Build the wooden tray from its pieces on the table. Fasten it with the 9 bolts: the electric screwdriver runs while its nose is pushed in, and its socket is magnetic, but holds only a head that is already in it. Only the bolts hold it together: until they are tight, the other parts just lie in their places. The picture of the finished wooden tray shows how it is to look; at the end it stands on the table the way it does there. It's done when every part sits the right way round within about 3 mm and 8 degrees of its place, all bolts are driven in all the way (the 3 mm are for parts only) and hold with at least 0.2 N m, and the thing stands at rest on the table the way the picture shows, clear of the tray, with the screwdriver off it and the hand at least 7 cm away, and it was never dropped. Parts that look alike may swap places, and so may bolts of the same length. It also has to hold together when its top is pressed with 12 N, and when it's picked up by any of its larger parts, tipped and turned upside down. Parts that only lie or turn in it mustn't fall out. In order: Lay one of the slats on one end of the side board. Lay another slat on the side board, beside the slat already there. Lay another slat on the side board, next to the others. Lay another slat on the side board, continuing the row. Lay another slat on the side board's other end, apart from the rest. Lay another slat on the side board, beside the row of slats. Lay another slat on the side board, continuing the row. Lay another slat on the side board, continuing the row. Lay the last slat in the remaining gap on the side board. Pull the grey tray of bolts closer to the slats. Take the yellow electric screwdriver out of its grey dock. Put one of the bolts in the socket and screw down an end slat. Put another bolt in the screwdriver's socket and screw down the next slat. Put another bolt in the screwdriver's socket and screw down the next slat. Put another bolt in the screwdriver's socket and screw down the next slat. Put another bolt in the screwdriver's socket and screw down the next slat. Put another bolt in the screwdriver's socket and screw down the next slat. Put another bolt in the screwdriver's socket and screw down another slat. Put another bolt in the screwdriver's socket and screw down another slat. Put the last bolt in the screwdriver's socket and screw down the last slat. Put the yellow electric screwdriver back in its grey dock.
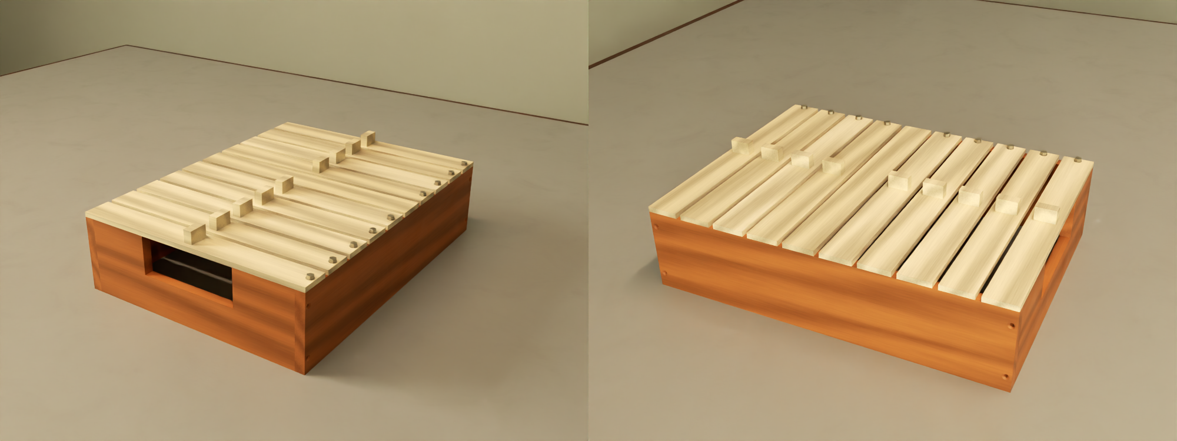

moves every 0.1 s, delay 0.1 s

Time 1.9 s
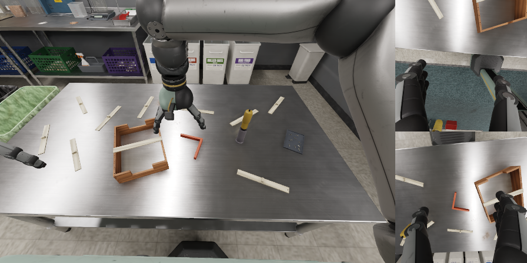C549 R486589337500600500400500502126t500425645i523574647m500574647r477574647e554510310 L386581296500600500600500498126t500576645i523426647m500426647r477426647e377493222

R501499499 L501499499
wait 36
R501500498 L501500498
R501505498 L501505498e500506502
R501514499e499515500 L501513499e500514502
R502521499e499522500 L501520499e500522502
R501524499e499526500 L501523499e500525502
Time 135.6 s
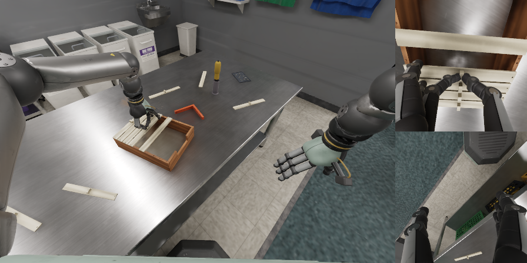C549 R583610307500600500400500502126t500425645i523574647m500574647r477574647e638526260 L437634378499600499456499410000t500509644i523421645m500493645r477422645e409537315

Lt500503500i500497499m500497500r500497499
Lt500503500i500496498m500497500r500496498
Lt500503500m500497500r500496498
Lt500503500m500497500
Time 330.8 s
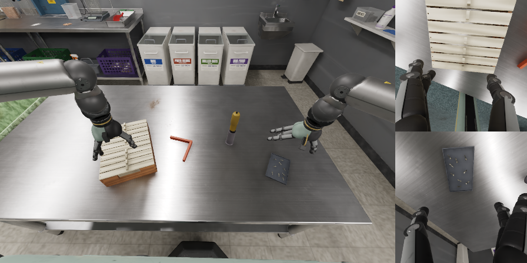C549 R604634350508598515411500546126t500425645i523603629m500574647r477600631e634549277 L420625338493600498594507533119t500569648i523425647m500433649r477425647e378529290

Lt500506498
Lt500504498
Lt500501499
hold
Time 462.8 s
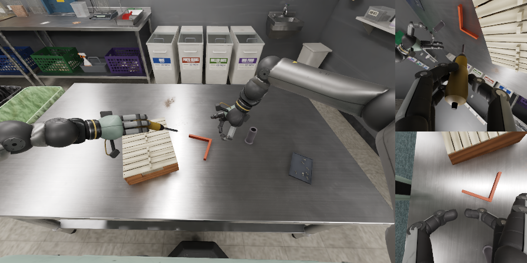C549 R529625356458590487492511599011t500485629i523600632m500513630r477600632e606548306 L445602350559552561422555530031t500520644i523486644m500472646r477483645e355552246

R546503492496512493500i500504496e520492486 L468499507498486513500
R546506491496512493500r500504496e519487485 L469499506498486514500
R547506491497512493500i500501499 L470498507499487514500e502497512
R550508490497512493500r500504496 L468499507498486514500
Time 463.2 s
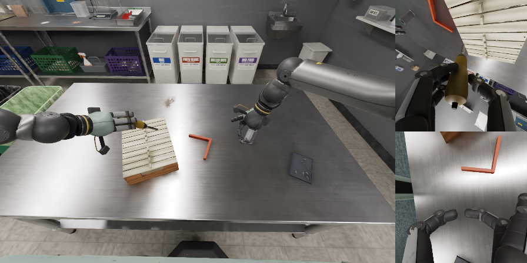C549 R549627353465593489511516598011t500485629i523602629m500513630r477600632e616544299 L430601353534563570408538510031t500520644i523486644m500472646r477483645e356550248

R550506491498512493500r500504496 L469497507498486514500
R550510490498513493500e516497483 L469500506498486514500i500504498
R549508492498513493500 L470499506499486514500
R548509492498513493500 L474501505499488512500
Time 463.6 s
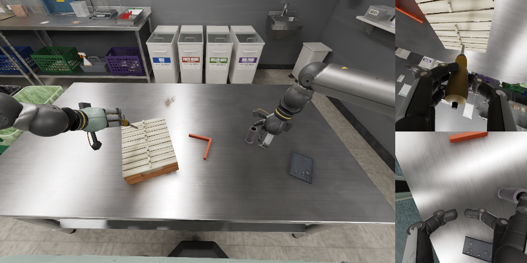C549 R571631349473596492531517593011t500485629i523603629m500513630r477600632e624543290 L416602357506569572402519490031t500520644i523486644m500472646r477483645e357548255

R547511492498513493500e512501486 L480504504499491509500
R547512491499513493500 L488506502499495506500e504496514
R546511492500513493500 L494506500499497503500
R545513491500513494500 L498502499
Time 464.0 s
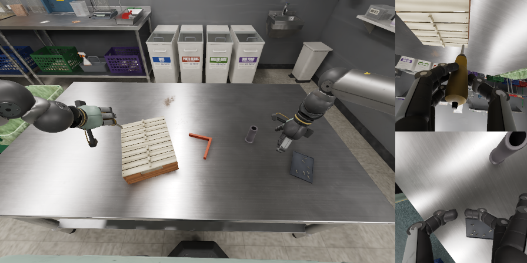C549 R592635346481598494551515585011t500485629i523603629m500513630r477600632e630543283 L408604358490570570403507479031t500520644i523486644m500472646r477483645e359546260

R544515491499513494500
R544514492500513494500
R544515491500513494500
R544517490501513494500
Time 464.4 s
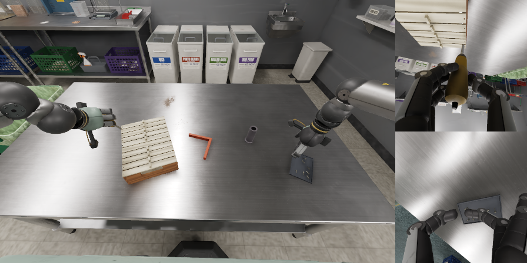C549 R611642343489599496568510573011t500485629i523603629m500513630r477600632e634547277 L407605359489571570403507478031t500520644i523486644m500472646r477483645e358546260

R543519491501513494500
R539522492501512494500
R532524494501511495500
R522525496501508496500
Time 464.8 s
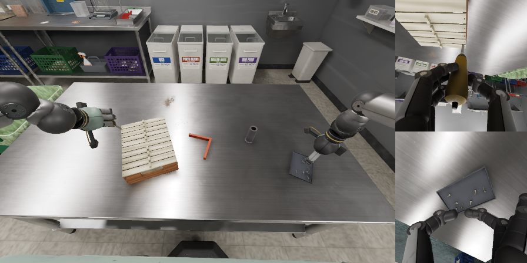C549 R629651340496600498581504559011t500485629i523603629m500513630r477600632e636551274 L407605359489571570403507478031t500520644i523486644m500472646r477483645e358546261

R513525497501505497500
R506519499
R502512499
R500504499
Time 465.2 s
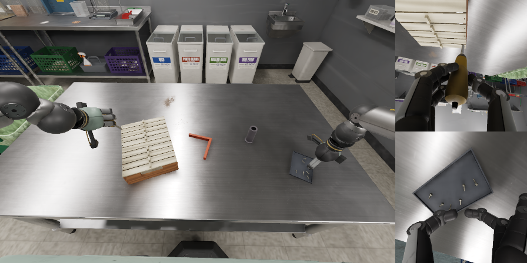C549 R634661340500600499585501553011t500485629i523603629m500513630r477600632e635555274 L407605359489571570403507478031t500520644i523486644m500472646r477483645e358546260

hold
R500499499
hold
hold
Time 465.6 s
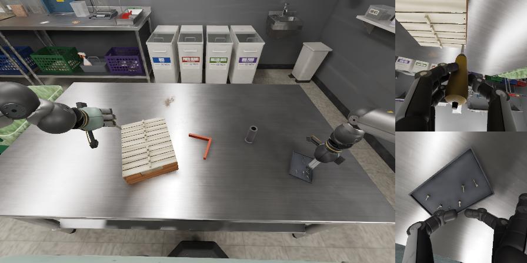C549 R634662340500600499584501554011t500485629i523603629m500513630r477600632e636555274 L407605359489571570403507478031t500520644i523486644m500472646r477483645e358546260

hold
hold
hold
hold
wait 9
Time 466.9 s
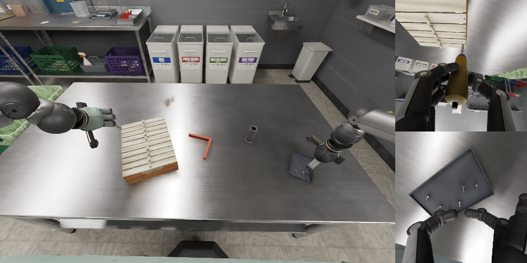C549 R634662340500600499584501554011t500485629i523603629m500513630r477600632e636555274 L407605359489571570403507478031t500520644i523486644m500472646r477483645e358546260

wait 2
L500499498
L499501495
L498503493
L498504494
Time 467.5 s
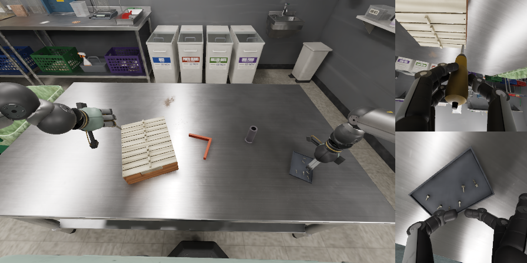C549 R634662340500600499584501554011t500485629i523603629m500513630r477600632e635555274 L407606358489571570403507478031t500520644i523486644m500472646r477483645e358547259

L499504497
L500503500
L499502501
L499502501
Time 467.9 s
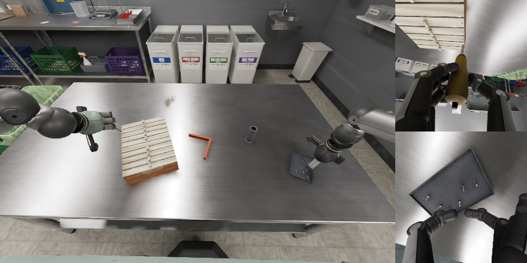C549 R634662340500600499584501554011t500485629i523603629m500513630r477600632e636555275 L407608357489571570403507478031t500520644i523486644m500472646r477483645e358548259

L499502500
L500501500501500500500
L501500500
L501500500
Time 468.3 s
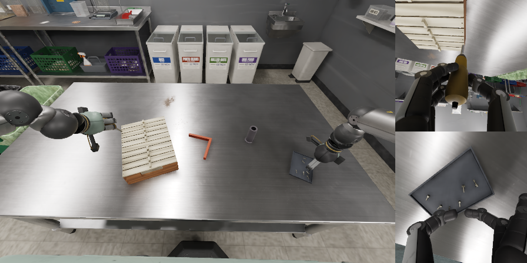C549 R634662340500600499584501554011t500485629i523603629m500513630r477600632e636555275 L406610358489570570403507478031t500520644i523486644m500472646r477483645e358548259

L500500500
L500501500
hold
hold
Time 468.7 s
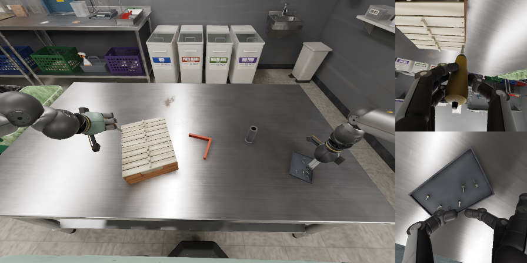C549 R634662340500600499584501554011t500485629i523603629m500513630r477600632e635555275 L406610359489570570403507478031t500520644i523486644m500472646r477483645e358548259

hold
hold
Lr500509497
hold
Li500505498
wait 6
L498497506496500500500
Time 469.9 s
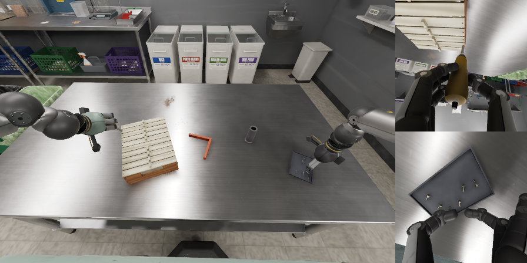C549 R634662340500600499584501554011t500485629i523603629m500513630r477600632e635555275 L407610359489570570403507478031t500520643i523486644m500472646r477483645e358548259

L497492517490500498500
L495488526485499497500
L493489528482499496500
L492491528482500496500
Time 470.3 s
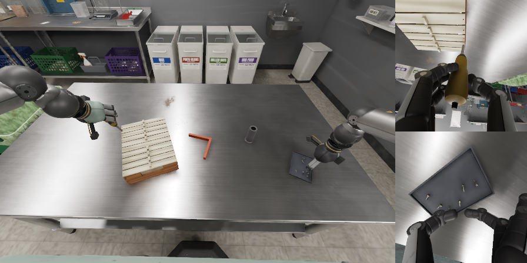C549 R634662340500600499584501554011t500485629i523603629m500513630r477600632e635555275 L405607367492583555403506477031t500520643i523486644m500472646r477483645e363543272

L491492528483500496500e525482540
L491494528483500496500e530479541
L492496528483500496500e536478543
L494495522487499497500
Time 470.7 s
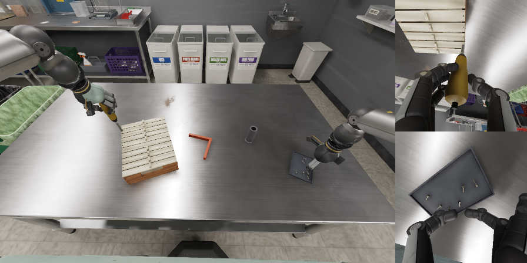C549 R634662340500600499584501554011t500485629i523603629m500513630r477600632e636555274 L402605379498595532403506476031t500520643i523486644m500472646r477483645e375535289

hold
Lr500510496
hold
hold
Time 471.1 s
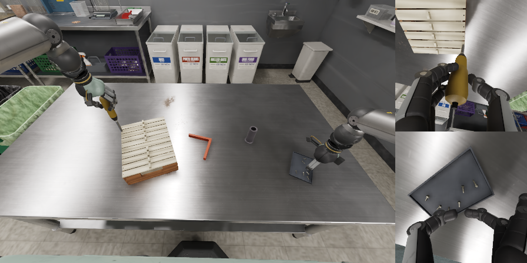C549 R634662339500600499584501554011t500485629i523603629m500513630r477600632e636555274 L401605381499596527404506474031t500520643i523486644m500472646r477483645e379534293

L500498500
hold
hold
hold
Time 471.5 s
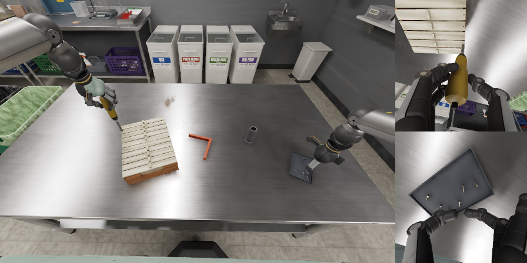C549 R634662339500600499584501554011t500485629i523603629m500513630r477600632e635555274 L401605382499596527404506474031t500520643i523486644m500472646r477483645e379534293

hold
hold
hold
hold
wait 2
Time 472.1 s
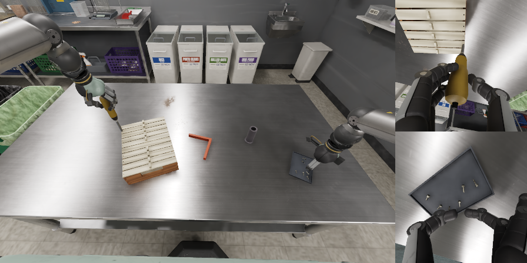C549 R634662339500600499584501554011t500485629i523603629m500513630r477600632e635555274 L401605382499596527404506474031t500520643i523486644m500472646r477483645e379534293

hold
hold
L500500499e502497501
L500503499
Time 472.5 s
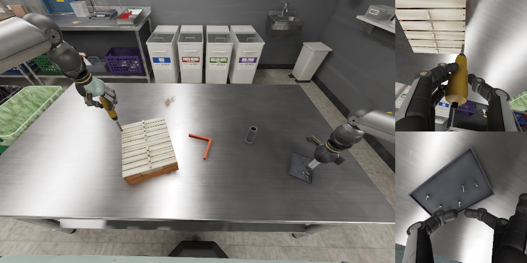C549 R634662339500600499584501554011t500485629i523603629m500513630r477600632e635555274 L401605382499596527404506474031t500520643i523486644m500472646r477483645e379533293

L500505498e502498501
L499507498i500504499
Le502498501
L498505499
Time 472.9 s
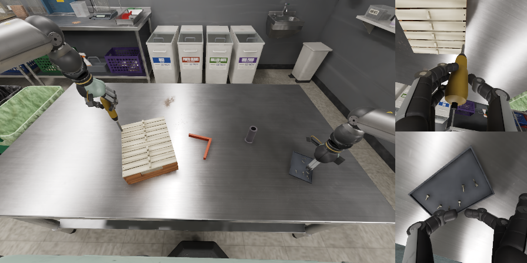C549 R634662340500600499584501554011t500485629i523603629m500513630r477600632e635555275 L401606382499596527404506474031t500520643i523486644m500472646r477483645e379532293

Le502496501
hold
hold
hold
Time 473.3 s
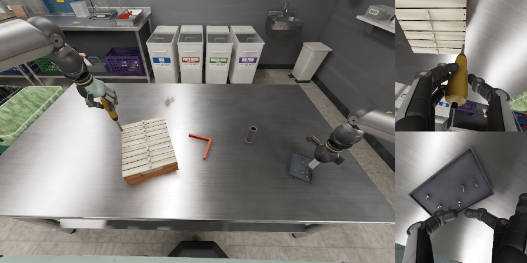C549 R634662340500600499584501554011t500485629i523603629m500513630r477600632e635555275 L401606382499596527404506474031t500520643i523486644m500472646r477483645e380530293

hold
L499505499
hold
hold
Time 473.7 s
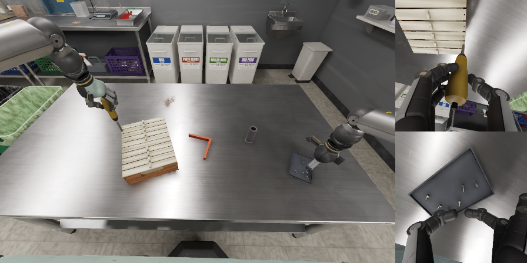C549 R634662340500600499584501554011t500485629i523603629m500513630r477600632e635555275 L401606382499596527404506474031t500520643i523486644m500472646r477483645e380530293

hold
L498505498
hold
hold
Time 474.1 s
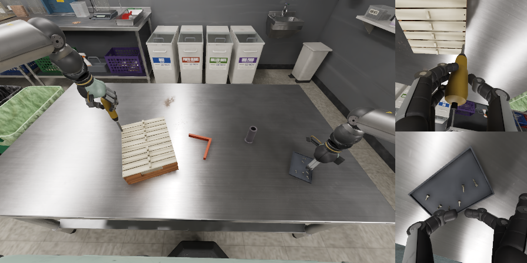C549 R634662340500600499584501554011t500485629i523603629m500513630r477600632e635555275 L401606382499596527404506474031t500520643i523486644m500472646r477483645e379530293

hold
hold
Lt500474488
L498505499
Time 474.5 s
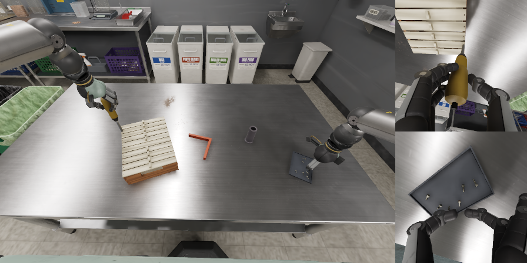C549 R634662340500600499584501554011t500485629i523603629m500513630r477600632e635555275 L401606382499596527404506474031t500520643i523486644m500472646r477483645e379530293

hold
L499505498
hold
hold
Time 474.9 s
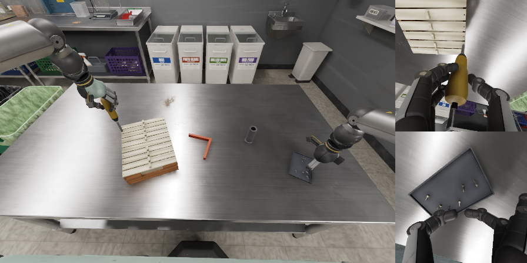C549 R634662340500600499584501554011t500485629i523603629m500513630r477600632e635555275 L401607382499596527404506474031t500520643i523486644m500472646r477483645e379531293

hold
hold
hold
hold
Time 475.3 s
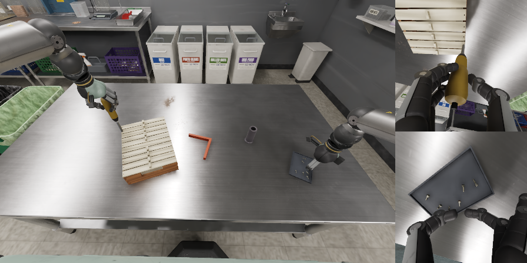C549 R634662340500600499584501554011t500485629i523603629m500513630r477600632e635555275 L401607382499596527404506474031t500520643i523486644m500472646r477483645e379531293

L499505499
hold
hold
hold
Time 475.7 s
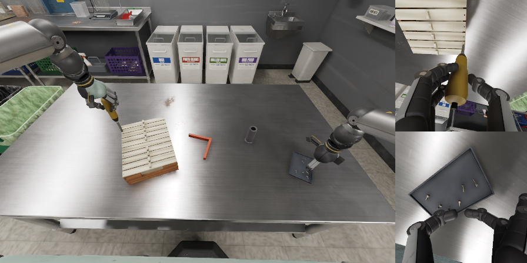C549 R634662340500600499584501554011t500485629i523603629m500513630r477600632e635555275 L401607382499596527404506474031t500520643i523486644m500472646r477483645e379531293

hold
Lr500511496
hold
hold
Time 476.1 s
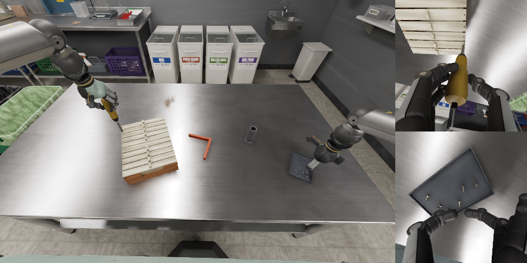C549 R634662340500600499584501554011t500485629i523603629m500513630r477600632e635555275 L401607382499596527404506474031t500520643i523486644m500472646r477483645e379531293

L499505498
hold
hold
L498505499
